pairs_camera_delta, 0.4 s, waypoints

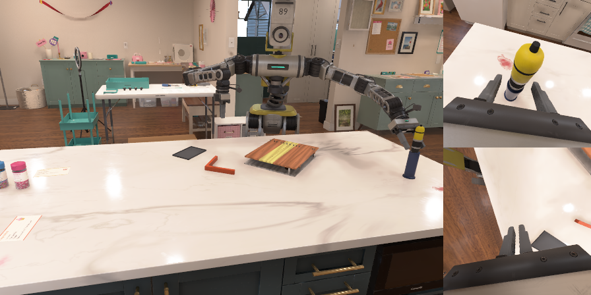R 4 -166 1651, -2 94 34, 27 33 -91, 9. L 787 -7 1308, 16 86 -48, -97 6 -22, 63. Base. Camera 559, 2 -94 -34

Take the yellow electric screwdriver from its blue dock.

R: position x=+1 y=+0 z=-1 rotation rx=+0.1 ry=-0.5 rz=-0.1 grip=+1 | L: position x=+2 y=+2 z=-10 rotation rx=-0.1 ry=-0.2 rz=-0.1 | base forward=+0 left=+0 turn_left=+0.0
